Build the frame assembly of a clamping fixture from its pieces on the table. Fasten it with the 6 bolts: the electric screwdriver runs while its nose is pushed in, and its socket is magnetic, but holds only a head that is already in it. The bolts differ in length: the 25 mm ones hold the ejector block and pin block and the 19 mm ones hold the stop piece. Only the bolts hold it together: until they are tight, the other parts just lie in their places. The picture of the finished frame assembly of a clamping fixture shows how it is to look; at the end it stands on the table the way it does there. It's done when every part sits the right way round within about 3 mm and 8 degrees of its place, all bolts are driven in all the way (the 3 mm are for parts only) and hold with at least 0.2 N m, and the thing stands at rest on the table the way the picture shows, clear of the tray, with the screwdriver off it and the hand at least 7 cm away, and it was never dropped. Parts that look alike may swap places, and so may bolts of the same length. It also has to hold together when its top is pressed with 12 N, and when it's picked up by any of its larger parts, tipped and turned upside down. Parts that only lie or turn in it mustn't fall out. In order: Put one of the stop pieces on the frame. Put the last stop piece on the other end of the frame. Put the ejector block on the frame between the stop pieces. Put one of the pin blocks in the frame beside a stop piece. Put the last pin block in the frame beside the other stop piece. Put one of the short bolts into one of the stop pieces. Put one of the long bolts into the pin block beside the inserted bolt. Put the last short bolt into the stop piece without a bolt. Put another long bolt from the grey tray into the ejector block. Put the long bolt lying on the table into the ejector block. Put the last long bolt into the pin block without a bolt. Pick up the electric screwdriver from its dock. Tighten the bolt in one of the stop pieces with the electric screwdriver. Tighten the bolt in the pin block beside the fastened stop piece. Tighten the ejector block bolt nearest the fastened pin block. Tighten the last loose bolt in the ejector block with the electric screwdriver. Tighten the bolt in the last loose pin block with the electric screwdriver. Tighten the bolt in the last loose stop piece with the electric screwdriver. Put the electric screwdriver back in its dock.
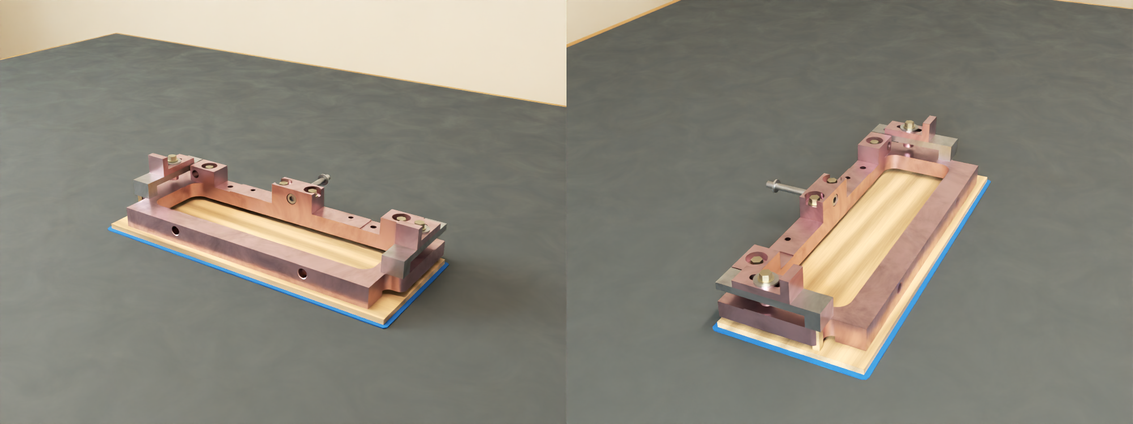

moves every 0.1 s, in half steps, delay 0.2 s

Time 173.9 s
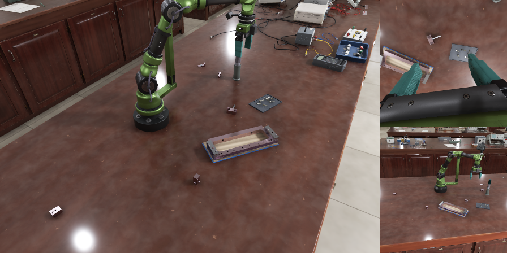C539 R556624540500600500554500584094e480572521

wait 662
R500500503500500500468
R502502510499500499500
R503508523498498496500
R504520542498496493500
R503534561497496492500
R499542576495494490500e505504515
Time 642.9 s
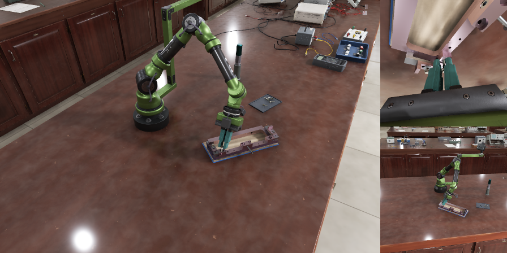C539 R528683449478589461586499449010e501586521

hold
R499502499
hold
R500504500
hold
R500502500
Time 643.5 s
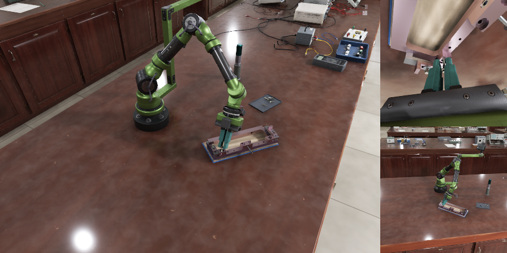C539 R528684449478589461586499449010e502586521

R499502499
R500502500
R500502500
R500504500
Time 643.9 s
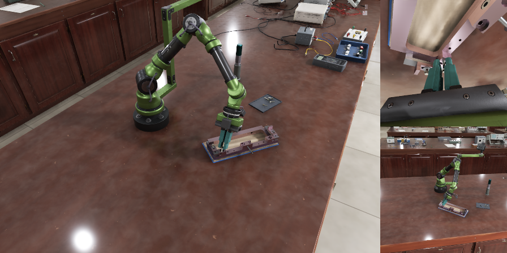C539 R528684449478589461586499449010e502586521

R501504501
R500504500
R500504500
hold
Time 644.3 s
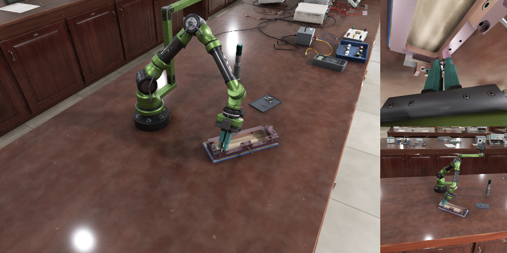C539 R528685449478589461586499449010e502586521

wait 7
R500500500500500500514
hold
hold
hold
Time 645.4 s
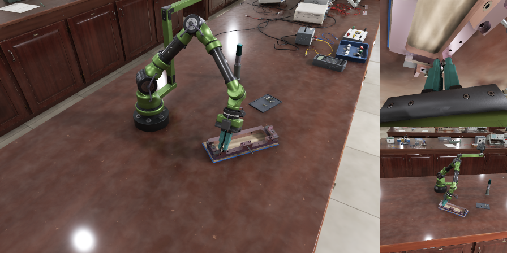C539 R528685449478589461586499449010e502587521

hold
hold
hold
hold
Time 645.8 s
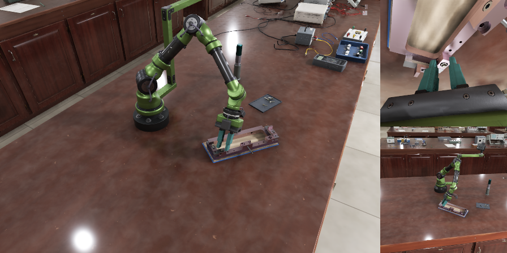C539 R528685449478589461586499449024e502587521

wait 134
R500494500
R500484500
R506470503501496501500
R516456509506490503500
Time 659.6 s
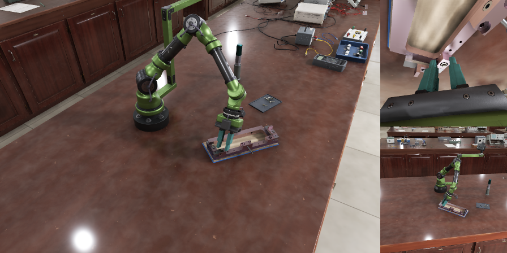C539 R528685449478589461586499449024e502586521

R530452520509482503500
R545460531511474505500
R555470538514468508500
R558480541514466508500
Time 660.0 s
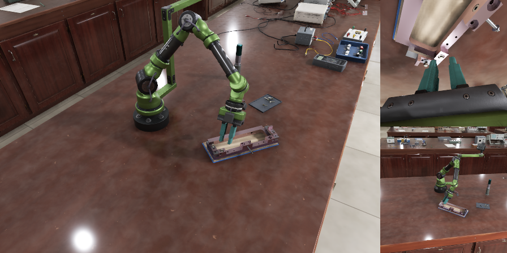C539 R531676451479590463590502456024e498582521

R555488544514466508500
R554494545516466507500
R555496544514466505500
R555498547513464504500
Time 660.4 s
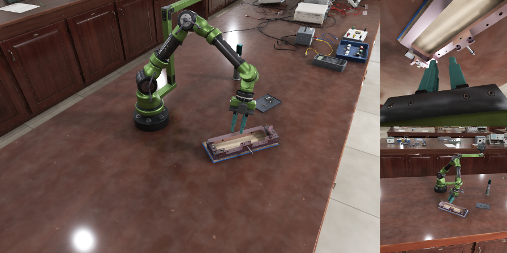C539 R543671460483593468597511480024e497582520

R554498548513464504500
R551496554513464504500
R547496558513464504500
R546500560511464503500
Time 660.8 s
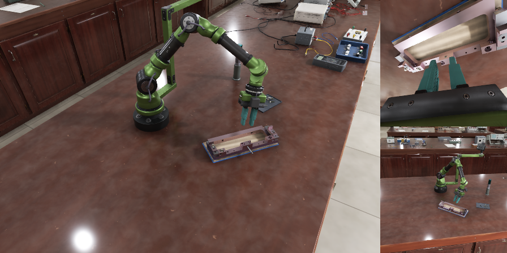C539 R556671472487596474598516511024e500584519

R547504558511464503500
R547506561511464503500
R544506564513464501500
R540508568511464500500
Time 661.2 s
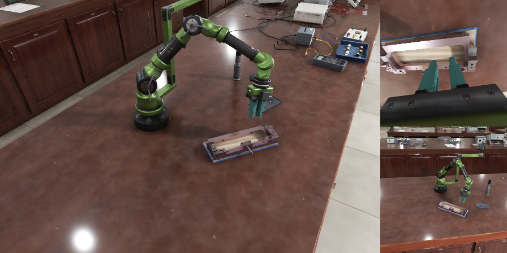C539 R567671485491598480591516539024e503587520

R537510571510464498500
R536512575510464498500
R533512578510464498500
R531514581508464500500
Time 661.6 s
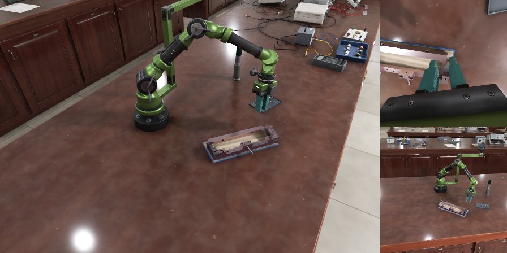C539 R575673500496599486577512563024e506590521

R529516580510462498500
R526520580508462497500
R525522581507464496500
R521524583507464496500
